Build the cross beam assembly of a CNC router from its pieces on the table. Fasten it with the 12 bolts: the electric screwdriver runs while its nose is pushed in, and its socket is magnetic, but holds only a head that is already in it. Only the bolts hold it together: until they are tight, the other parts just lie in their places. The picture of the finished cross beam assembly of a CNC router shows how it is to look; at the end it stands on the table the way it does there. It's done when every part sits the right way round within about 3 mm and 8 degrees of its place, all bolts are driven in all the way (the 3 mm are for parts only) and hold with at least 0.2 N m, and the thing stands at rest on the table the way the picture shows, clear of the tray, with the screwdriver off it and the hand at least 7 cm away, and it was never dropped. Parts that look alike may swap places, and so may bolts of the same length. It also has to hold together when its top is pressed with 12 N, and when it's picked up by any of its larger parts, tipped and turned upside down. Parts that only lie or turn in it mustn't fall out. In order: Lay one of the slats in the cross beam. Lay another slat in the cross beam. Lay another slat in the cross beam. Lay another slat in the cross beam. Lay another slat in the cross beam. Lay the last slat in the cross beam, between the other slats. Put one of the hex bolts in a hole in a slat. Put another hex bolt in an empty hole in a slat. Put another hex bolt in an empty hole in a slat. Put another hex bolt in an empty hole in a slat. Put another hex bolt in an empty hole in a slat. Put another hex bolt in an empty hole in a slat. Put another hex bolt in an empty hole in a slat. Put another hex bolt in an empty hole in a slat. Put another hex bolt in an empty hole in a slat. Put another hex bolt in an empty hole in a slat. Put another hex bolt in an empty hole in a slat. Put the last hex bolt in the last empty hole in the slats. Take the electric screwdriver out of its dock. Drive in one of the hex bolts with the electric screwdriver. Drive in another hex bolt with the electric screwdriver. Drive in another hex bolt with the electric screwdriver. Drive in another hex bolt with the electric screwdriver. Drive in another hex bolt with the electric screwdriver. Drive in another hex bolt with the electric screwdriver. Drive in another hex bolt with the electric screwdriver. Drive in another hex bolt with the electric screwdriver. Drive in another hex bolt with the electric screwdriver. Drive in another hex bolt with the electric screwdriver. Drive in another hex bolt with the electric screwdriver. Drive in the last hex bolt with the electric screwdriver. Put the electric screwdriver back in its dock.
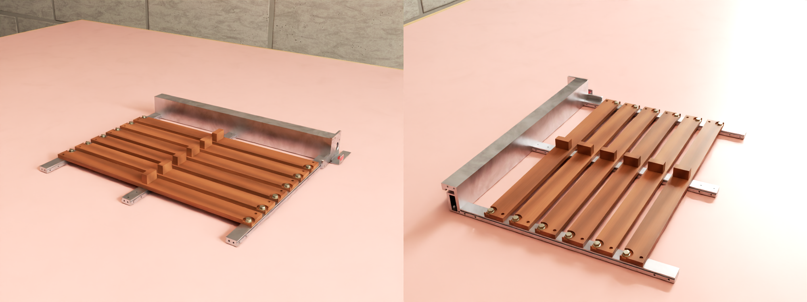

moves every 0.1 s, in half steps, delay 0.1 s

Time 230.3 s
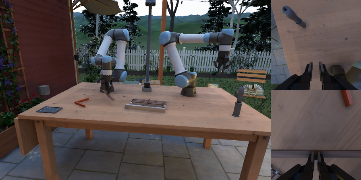C516 R450596559499600500449499586007 L666546538501600501403500525018

R603500473500470498500
R603504475500470498500
R603502475499470496500
R601500473499470496500
R603502473500470498500
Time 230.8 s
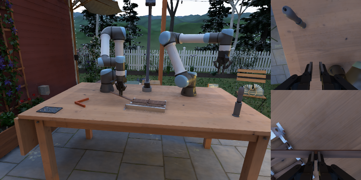C516 R474596553499600501429499570007 L666546538501600501403500525018

R607504472500470498500
R607502472499470496500
R605500472499470496500
R603500473500470498500
R602502471500470498500
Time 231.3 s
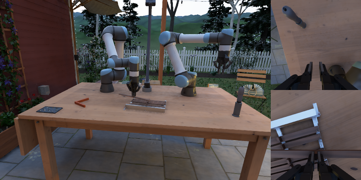C516 R502596546499600500412499547007 L666546538501600501403501525018

R596508472499472496500
R589516475499476496500
R570526481500482498500
R550534486500486498500
R531538492
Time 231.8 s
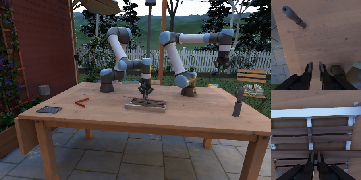C516 R525601540500600501403499526007 L666546538501600501403500525018

R515534495498498498500
R506526497
R502516498
hold
R500502498
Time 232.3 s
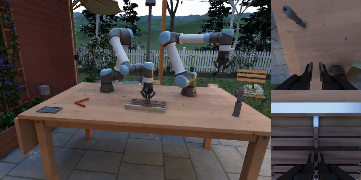C516 R527606539500600500403500525007 L666546538501600501403500525018

hold
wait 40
R500502500
R500504498
R498504498502500500500
R498504498
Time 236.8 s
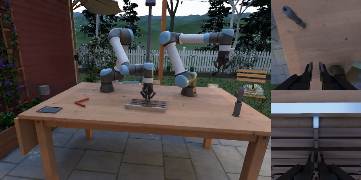C516 R527607539500600500403500525007 L666546538501600501403500525018

R500504498
R500504498
R500504500
R500504500
hold
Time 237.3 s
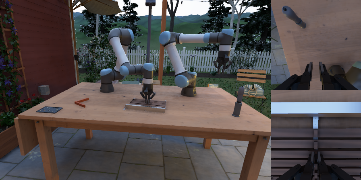C516 R527608539501600501403500525007 L666546538501600501403500525018

R500500500500500500514
R500500500500500500511
hold
hold
hold
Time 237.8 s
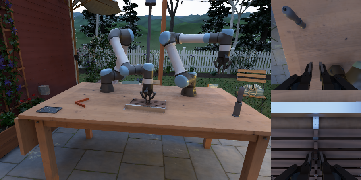C516 R527608539501600501403500525018 L666546538501600501403500525018

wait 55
R500494500
R500488500
R491474498500502500500
R481464495500506500500
R461458489500514500500
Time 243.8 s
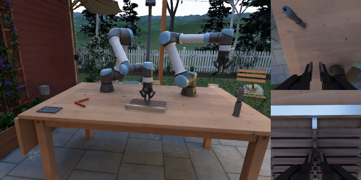C516 R525603538501600500404501527018 L666546538501600501403500525018

R440462485502522500500
R421470482502532500500
R409484480504542501500
R402494478504548501500
R398498476504550501500
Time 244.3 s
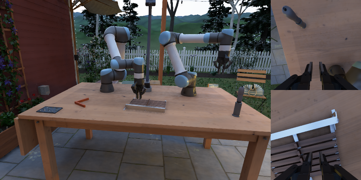C516 R504597533502600502417500556018 L666546538500600501403500525018

R396500477503552504500
R396502475503552504500
R394504475505550503500
R394502477505550503500
R396500477503552504500
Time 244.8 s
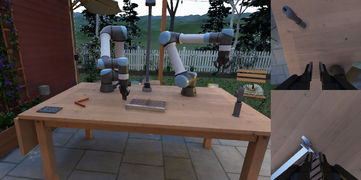C516 R475597527502600505453497588018 L666546538500600501403500525018

R396500477503552504504
R396500477503552506500
R394500477505552505500
R398500474505550505500
R400500474503550506497
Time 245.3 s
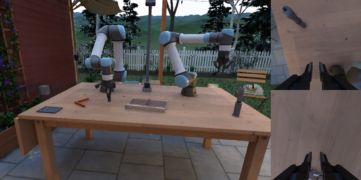C516 R447597521503600508500492600022 L666546538500600501403500525018

R400500476503552506500
R398502478503552506500
R396500479503550506500
R398498476503550507500
R398500474505552507500
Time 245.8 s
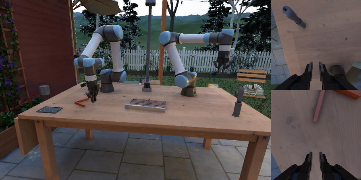C516 R419597514503600510546490588019 L666546538500600501403500525018

R396500475505550505500
R396500477503550506500
R396498475503550507500
R398498476503550507500
R396500477503550507500
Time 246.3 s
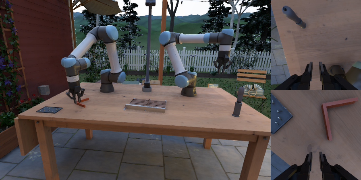C516 R391596508503599512582490556019 L666546538500600501403500525018

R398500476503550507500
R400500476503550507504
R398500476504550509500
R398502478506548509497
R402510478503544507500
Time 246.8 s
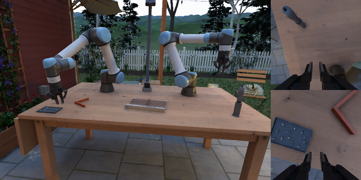C516 R366596502503599515599495516023 L666546538500600501403500525018

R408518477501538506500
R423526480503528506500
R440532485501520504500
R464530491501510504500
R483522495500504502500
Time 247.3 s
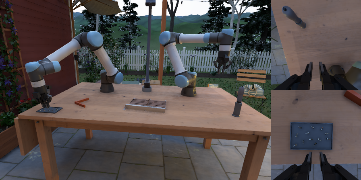C516 R344603497504599517599499487020 L666546538501600501403500525018

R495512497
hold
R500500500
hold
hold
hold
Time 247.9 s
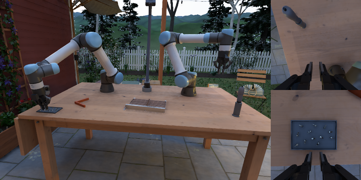C516 R344605496503599517599499486020 L666546538501600501403500525018

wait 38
R498498502502500500500
R493492507506502499500
R485484515515506495500
R478478522528510489500
R475480527542514484500
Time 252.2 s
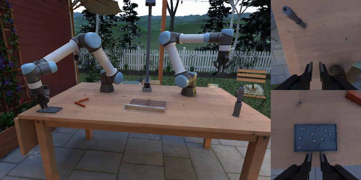C516 R341602499508596527598497482020 L666546538501600501403500525018

R475484529556516481500
R477494529566518482500
R475508529566516484500
R473520529560514485500
R475528527548510487500
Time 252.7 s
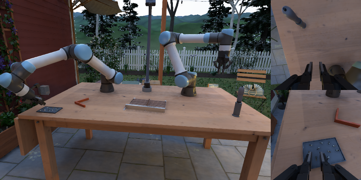C516 R334601507527567569594497465020 L666546538501600501403500525018

R480530522535506491500
R487526517520504496500
R494518511510502498500
R497508505
hold
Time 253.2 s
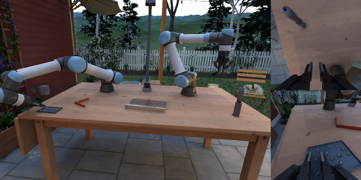C516 R330606511532554578592499462020 L666546538501600501403500525018

hold
hold
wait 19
R500500500500500500492
R500502500
R500506500500498500500
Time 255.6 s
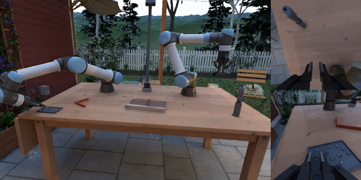C516 R330606511532554578593499462012 L666546538501600501403500525018

R502508500502496500500
R502510502502496500500
R502512502500496500500
R500512500
R500510500
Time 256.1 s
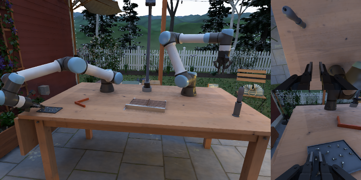C516 R331609511530553579594499465012 L666546538501600501403500525018

R500510500
hold
R500504500
hold
R500504500500498500488
hold
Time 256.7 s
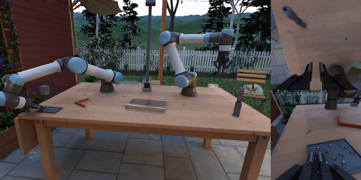C516 R331610511530553579594500465012 L666546538501600501403500525018

hold
R500500498
hold
R500504500
R500504502
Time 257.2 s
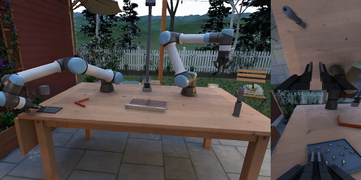C516 R331610511529553580594500466006 L666546538501600501403500525018

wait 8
R500502502
R504496501
R511484502
R524468500498502502500
R540456499497502505500
R561452499498504509500
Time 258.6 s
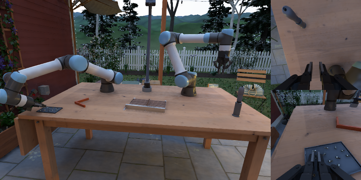C516 R336604511529554579594501465006 L666546538501600501403500525018

R578454502496506511500
R592468501495508515500
R600482502493510518500
R604494501492512520500
R608498500490512520500
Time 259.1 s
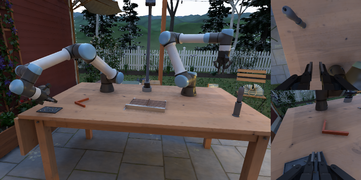C516 R361597511527561574590513457006 L666546538501600501403500525018

R608500498490512520500
R606502499490514520500
R606502501490514520500
R606502502490514520500
R608498502490516520500
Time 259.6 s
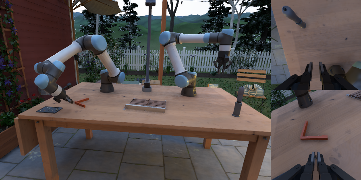C516 R390598512522572566580526446006 L666546538501600501403500525018

R606498502489516518500
R606496501489516516500
R606496499489516516500
R606498501489516518500
R611502504489518518500
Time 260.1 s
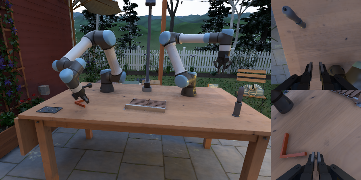C516 R420598512517581556566533432006 L666546538501600501403500525018

R611502504489518516500
R608500502488518514500
R606500502488518514500
R604500503488518514500
R604500499488518514500
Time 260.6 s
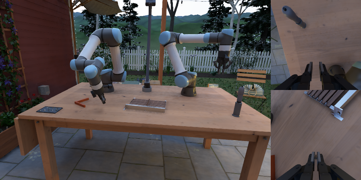C516 R449598513512588546548535420006 L666546538501600501403500525018

R605500497488518514500
R604500499488518512500
R606500502488518512500
R609500504488520512500
R611502504486520513500
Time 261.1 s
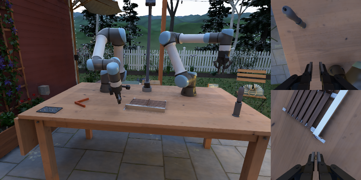C516 R478598513507593535528532410006 L666546538501600501403500525018

R610500500486518511500
R611500497488518510500
R609502498488520510500
R608506500486520511500
R606504499485520509500
